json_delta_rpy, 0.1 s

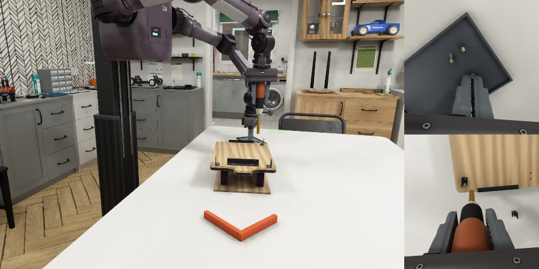R 544 31 249, 0 -1 -100, -95 -30 0, 34. L 447 312 15, 0 0 -100, 4 -100 0, 2. Base. Camera 778 -1045 395, -39 89 -25, 92 40 1

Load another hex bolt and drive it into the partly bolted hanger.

{"right": {"grip": 0.00}, "left": {"position": {"x": 0.1, "y": 0.0, "z": 1.9}, "grip": 0.00}}
